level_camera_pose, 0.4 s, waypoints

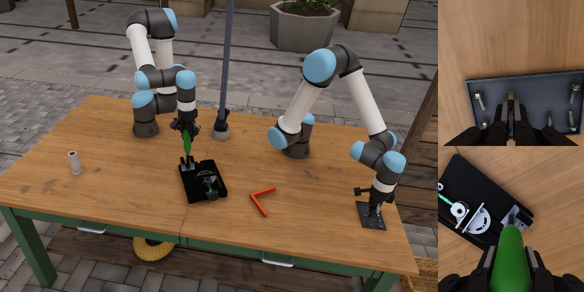R -111 826 1177, 0 100 0, -82 0 58, 33. L 668 1007 922, 0 100 0, 23 0 97, 4. Camera 1048, 2 60 80, 100 -3 0
R472707544500600500418500558033 L667752481500600500523500597004

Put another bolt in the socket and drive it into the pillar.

R472708544500600499418500558024 L667746481500600500523500597000
